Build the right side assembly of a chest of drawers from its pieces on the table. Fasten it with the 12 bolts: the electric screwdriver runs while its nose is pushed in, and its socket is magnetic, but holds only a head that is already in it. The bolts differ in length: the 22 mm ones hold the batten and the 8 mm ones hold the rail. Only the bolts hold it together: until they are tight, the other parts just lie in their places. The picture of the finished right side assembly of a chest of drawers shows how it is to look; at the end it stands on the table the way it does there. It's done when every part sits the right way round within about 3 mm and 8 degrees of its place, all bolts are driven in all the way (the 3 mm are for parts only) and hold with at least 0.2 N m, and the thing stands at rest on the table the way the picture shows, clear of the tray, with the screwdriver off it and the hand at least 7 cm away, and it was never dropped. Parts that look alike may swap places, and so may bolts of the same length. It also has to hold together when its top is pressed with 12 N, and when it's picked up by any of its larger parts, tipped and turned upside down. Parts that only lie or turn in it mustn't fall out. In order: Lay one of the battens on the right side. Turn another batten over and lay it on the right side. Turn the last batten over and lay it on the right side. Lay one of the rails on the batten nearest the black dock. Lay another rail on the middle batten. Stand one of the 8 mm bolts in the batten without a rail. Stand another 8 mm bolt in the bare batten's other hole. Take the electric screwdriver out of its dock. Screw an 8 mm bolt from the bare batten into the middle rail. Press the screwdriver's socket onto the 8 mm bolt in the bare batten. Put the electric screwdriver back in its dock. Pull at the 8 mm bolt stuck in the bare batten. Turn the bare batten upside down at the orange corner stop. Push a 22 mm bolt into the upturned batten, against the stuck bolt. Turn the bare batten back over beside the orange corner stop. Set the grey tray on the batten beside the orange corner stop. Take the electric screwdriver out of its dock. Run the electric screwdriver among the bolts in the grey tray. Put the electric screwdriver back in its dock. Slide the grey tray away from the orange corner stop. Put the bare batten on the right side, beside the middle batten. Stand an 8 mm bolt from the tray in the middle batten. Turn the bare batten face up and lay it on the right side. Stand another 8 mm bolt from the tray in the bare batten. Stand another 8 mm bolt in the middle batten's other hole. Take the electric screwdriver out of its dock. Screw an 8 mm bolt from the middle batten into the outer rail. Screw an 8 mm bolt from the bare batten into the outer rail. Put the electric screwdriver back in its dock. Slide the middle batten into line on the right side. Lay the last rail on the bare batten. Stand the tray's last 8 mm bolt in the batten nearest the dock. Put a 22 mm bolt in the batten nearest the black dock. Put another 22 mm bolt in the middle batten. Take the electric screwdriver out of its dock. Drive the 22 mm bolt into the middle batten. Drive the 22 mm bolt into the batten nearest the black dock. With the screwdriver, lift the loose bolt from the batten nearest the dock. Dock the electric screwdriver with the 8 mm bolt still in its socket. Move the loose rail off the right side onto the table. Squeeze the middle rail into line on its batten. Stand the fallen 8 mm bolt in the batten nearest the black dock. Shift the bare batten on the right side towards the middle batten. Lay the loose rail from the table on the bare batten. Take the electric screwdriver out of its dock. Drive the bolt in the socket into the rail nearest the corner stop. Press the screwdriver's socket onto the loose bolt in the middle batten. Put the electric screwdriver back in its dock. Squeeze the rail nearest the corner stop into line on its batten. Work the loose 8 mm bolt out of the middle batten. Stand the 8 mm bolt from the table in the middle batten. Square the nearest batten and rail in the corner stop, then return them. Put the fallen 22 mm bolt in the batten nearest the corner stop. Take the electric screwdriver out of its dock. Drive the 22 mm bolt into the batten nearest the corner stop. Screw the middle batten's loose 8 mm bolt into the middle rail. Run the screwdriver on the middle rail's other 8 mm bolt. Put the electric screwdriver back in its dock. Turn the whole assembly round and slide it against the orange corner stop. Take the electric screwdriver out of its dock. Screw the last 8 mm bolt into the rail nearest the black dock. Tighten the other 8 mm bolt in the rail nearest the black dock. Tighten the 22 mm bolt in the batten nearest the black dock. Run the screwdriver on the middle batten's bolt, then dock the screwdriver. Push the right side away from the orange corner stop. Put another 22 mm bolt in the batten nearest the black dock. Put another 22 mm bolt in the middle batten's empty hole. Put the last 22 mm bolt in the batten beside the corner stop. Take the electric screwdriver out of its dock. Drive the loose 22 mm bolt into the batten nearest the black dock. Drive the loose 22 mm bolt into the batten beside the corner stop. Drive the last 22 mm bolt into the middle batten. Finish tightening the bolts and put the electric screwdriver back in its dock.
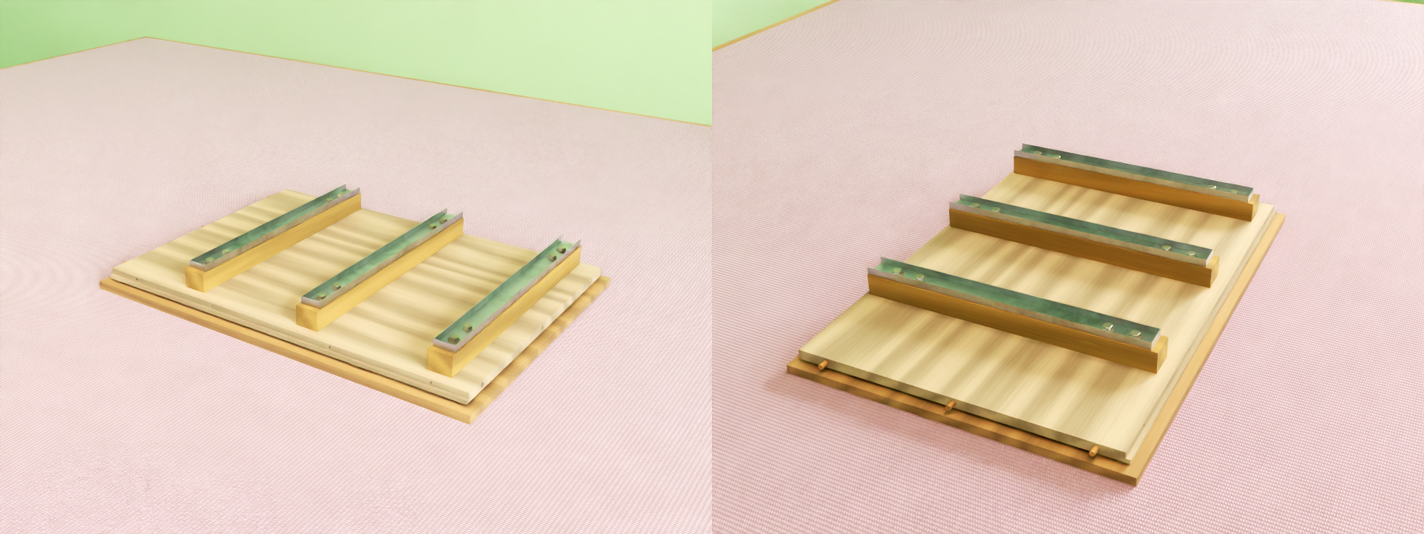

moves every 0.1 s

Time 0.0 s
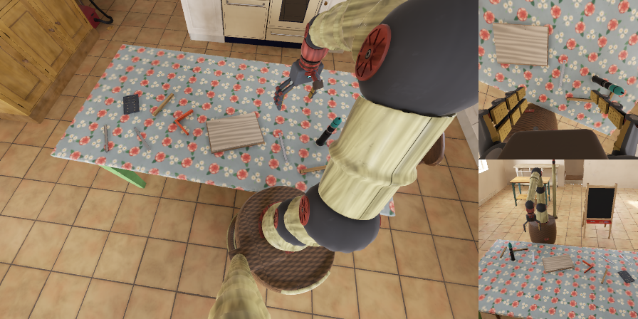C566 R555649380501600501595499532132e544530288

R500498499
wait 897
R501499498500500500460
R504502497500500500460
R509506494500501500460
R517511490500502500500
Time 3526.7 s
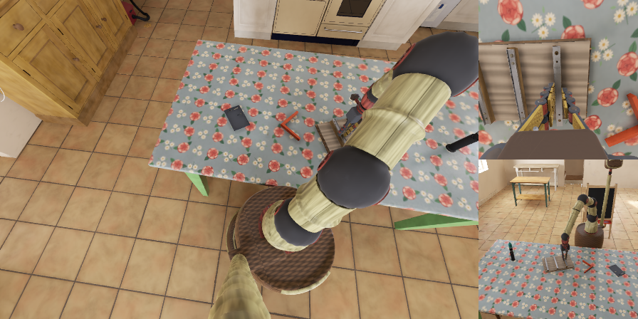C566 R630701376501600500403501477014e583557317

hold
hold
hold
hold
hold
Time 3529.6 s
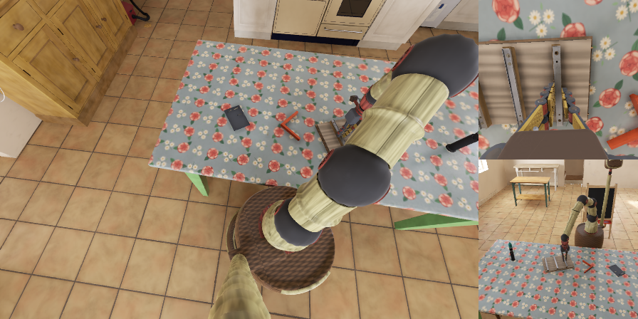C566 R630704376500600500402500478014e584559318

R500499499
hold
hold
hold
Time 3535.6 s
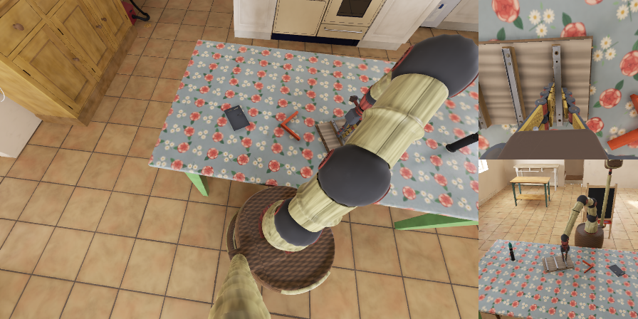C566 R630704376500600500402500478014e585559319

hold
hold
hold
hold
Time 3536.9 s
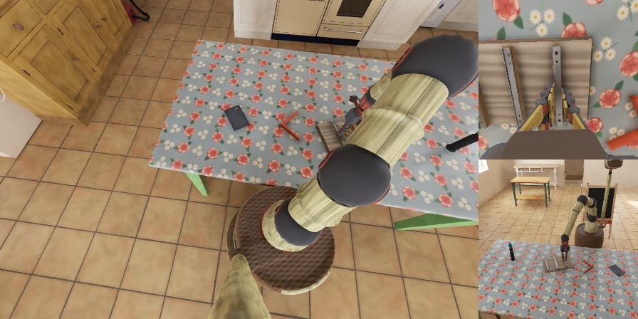C566 R630704376500600500403500477014e585559319

hold
hold
hold
hold
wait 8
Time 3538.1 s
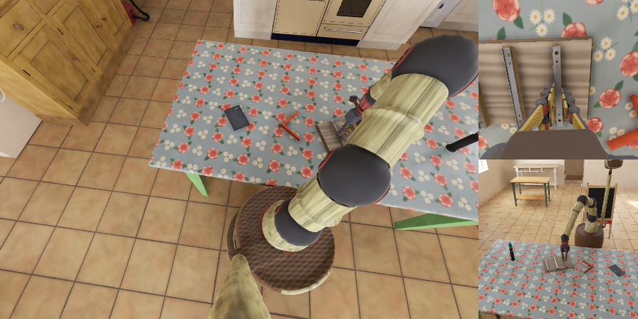C566 R630704376500600500403500477014e585559319

hold
hold
hold
hold
hold
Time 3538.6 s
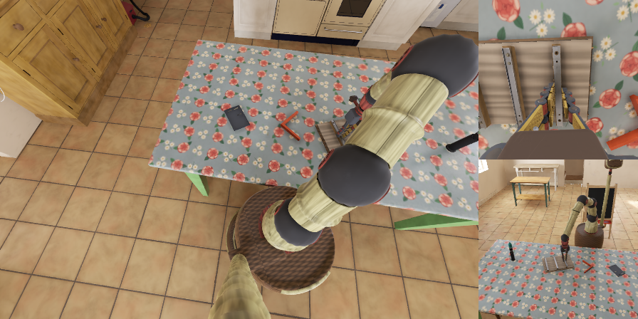C566 R630704376500600500403500477014e585559319

hold
hold
hold
hold
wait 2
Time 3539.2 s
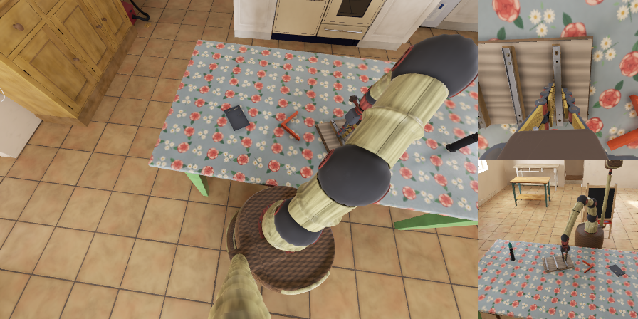C566 R630704376500600500403500477014e585559319

hold
hold
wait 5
R499498499500500500514
R500498499500500500507
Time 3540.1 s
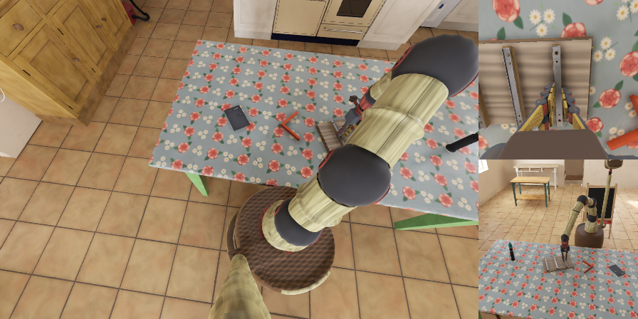C566 R630704376500600500403500477014e585559319

hold
R500498499
hold
hold
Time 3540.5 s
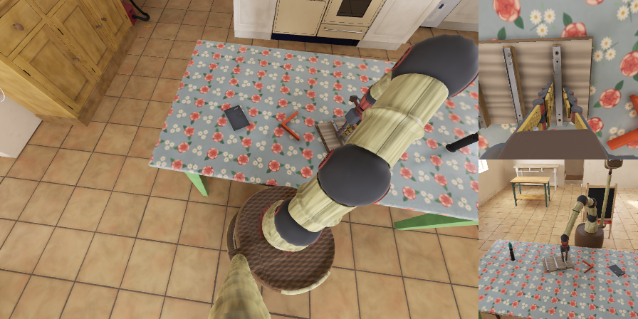C566 R630704376500600500403500477021e585559319

hold
hold
hold
hold
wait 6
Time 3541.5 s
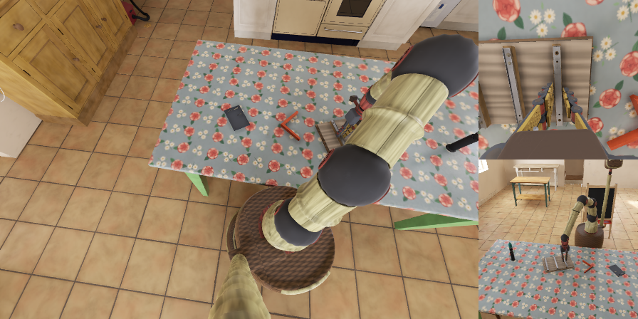C566 R630704376500600500403500477021e585559319

hold
hold
hold
hold
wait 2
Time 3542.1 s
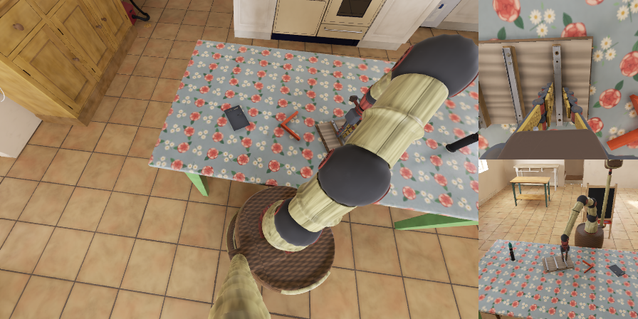C566 R630704376500600500403500477021e585559319

hold
hold
hold
hold
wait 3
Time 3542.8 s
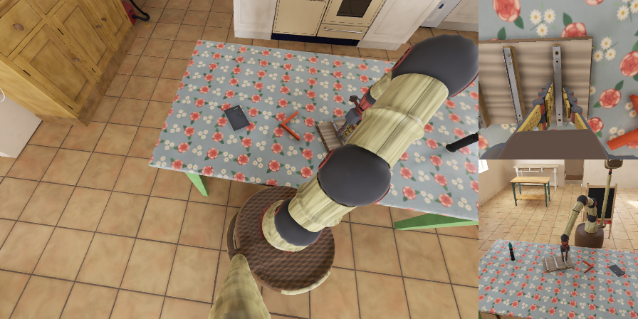C566 R630704376500600500403500477021e585559319

hold
hold
hold
hold
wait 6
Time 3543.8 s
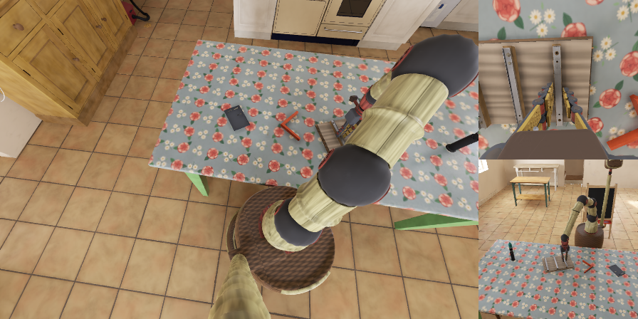C566 R630704376500600500403500477021e585559319

hold
hold
hold
hold
hold
